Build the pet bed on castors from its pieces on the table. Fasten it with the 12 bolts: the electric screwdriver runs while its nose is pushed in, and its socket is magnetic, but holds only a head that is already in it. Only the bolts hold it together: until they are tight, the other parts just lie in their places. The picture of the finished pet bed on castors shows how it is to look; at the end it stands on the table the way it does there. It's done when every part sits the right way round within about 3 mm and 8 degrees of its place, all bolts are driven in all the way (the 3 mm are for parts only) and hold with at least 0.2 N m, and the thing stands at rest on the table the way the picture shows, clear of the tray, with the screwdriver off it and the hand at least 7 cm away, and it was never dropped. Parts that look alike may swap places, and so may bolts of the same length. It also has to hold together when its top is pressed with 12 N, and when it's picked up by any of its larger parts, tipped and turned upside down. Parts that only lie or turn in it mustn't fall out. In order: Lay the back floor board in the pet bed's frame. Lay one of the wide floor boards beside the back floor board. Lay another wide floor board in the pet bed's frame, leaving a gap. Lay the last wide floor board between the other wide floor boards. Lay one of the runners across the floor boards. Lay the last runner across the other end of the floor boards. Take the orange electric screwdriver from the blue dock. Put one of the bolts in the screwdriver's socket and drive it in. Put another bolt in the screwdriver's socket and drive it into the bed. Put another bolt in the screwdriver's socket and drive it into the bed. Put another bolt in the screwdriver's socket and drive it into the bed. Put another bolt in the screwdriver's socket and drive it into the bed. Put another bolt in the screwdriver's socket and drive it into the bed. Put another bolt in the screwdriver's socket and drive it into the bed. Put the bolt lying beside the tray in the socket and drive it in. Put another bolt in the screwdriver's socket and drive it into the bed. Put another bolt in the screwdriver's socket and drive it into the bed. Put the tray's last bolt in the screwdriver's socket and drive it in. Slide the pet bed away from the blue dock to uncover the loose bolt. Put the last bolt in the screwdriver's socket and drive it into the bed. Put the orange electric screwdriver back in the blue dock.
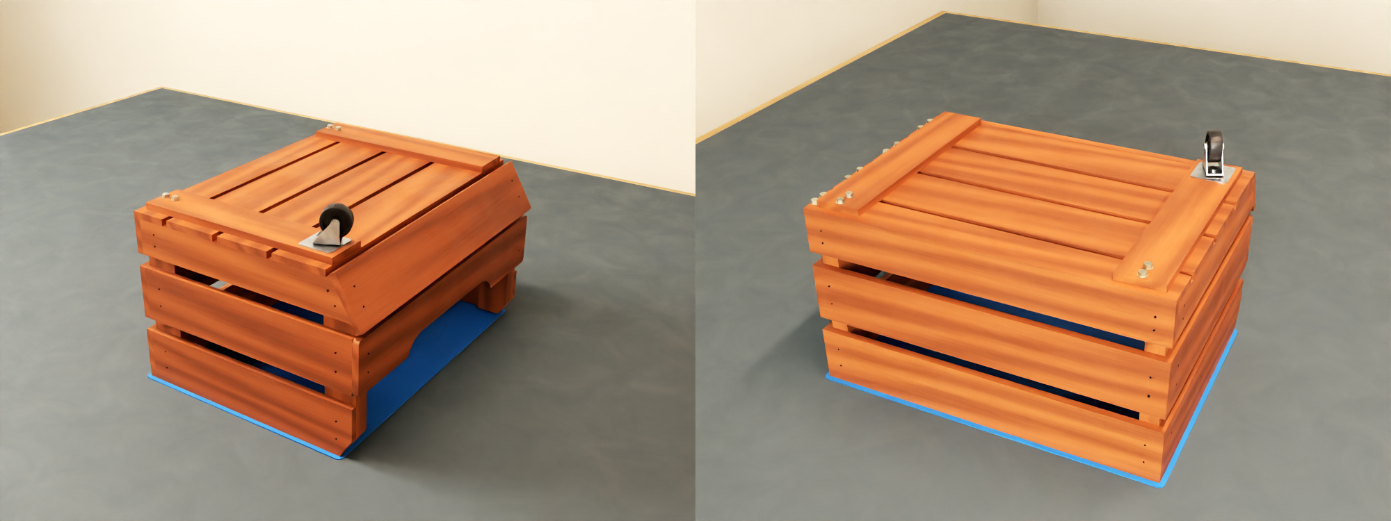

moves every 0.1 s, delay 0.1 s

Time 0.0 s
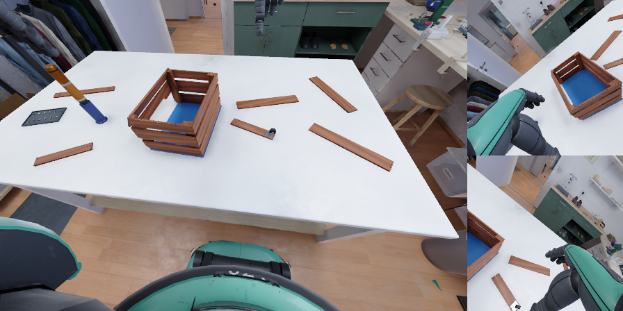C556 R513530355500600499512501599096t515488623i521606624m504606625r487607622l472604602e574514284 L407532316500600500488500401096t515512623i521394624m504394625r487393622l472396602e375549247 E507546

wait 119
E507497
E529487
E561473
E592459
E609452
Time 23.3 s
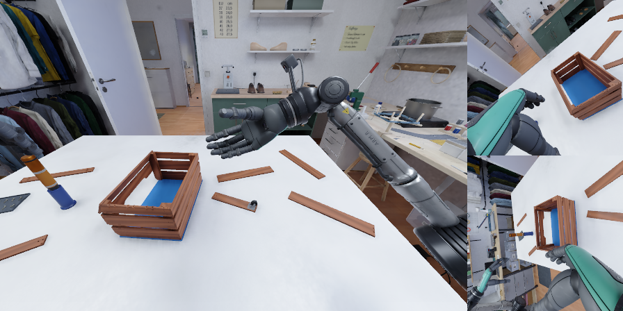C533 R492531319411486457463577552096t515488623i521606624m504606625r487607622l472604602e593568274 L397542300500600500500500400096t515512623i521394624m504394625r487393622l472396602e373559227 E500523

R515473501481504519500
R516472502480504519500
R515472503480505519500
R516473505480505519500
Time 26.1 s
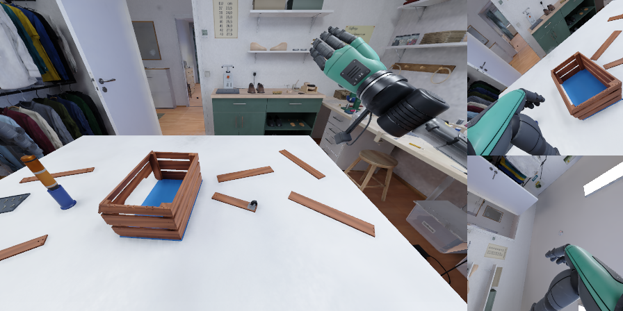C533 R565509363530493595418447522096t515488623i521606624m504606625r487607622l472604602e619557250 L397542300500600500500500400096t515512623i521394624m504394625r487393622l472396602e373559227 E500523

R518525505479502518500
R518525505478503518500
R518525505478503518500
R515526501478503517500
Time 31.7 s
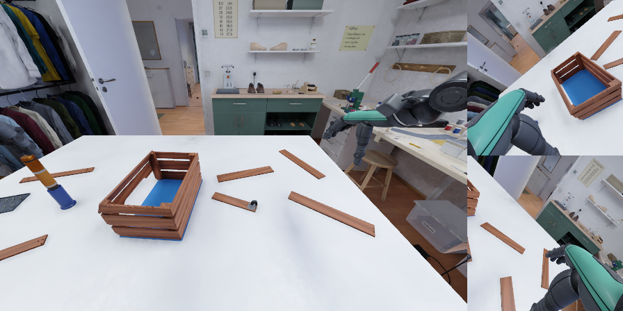C533 R576557342495599516475483595096t515488623i521606624m504606625r487607622l472604602e622547244 L397542300500600500500500400096t515512623i521394624m504394625r487393622l472396602e372559227 E500523

B501521500
B501527500
B501533500
B502538500
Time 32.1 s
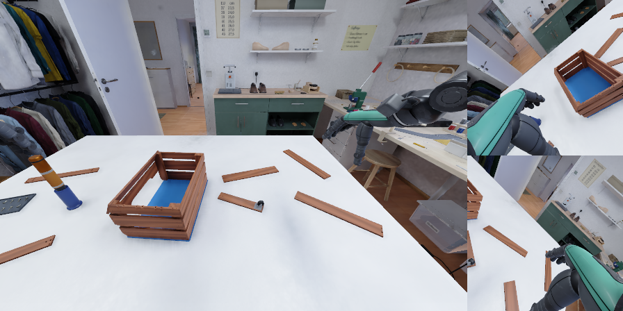C533 R576557342495599516475483595096t515488623i521606624m504606625r487607622l472604602e621547244 L397542300500600500500500400096t515512623i521394624m504394625r487393622l472396602e371559227 E500523

B502544500
B502549500
B502553500
B503557500
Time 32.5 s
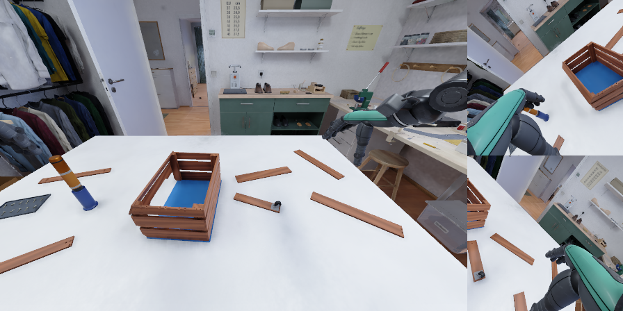C533 R576557342495599516475483595096t515488623i521606624m504606625r487607622l472604602e620547244 L397542300500600500500500400096t515512623i521394624m504394625r487393622l472396602e370559227 E500523

B503560500
B503563500
B503565500
B503567500
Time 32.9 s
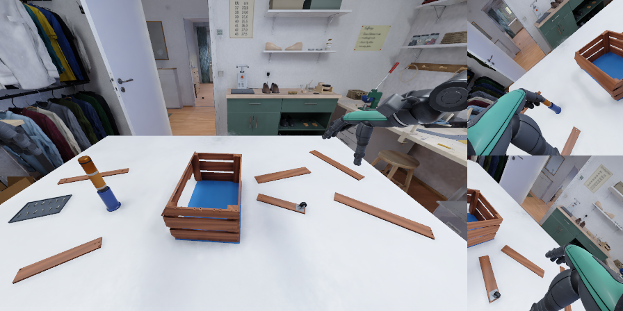C533 R576557342495599516475483595096t515488623i521606624m504606625r487607622l472604602e619547244 L397542300500600500500500400096t515512623i521394624m504394625r487393622l472396602e370559227 E500523

B503568500
B503568500
B503568500
B502567500
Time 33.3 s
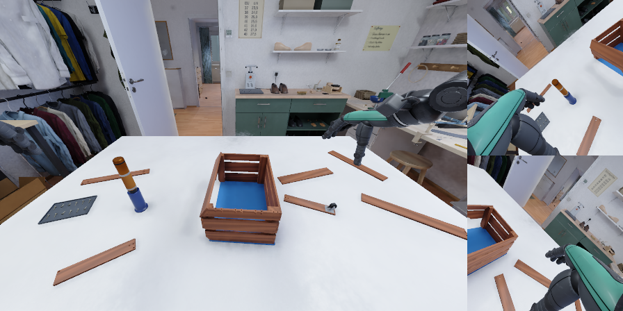C533 R576557342495599516475483595096t515488623i521606624m504606625r487607622l472604602e619547244 L397542300500600500500500400096t515512623i521394624m504394625r487393622l472396602e370559227 E500523

B502565500
B503562500
B503559500
B503556500
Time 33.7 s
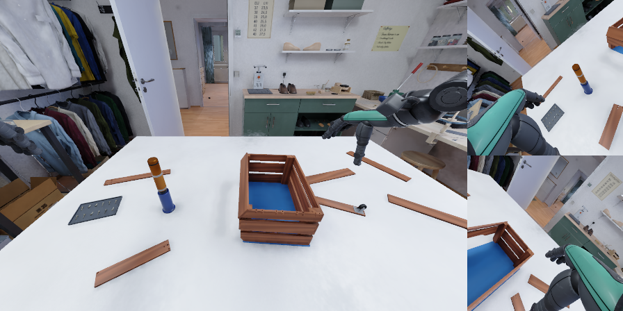C533 R576557342495599516475483595096t515488623i521606624m504606625r487607622l472604602e620547244 L397542300500600500500500400096t515512623i521394624m504394625r487393622l472396602e371559228 E500523

B502552500
B502548500
B502543500
B502537500
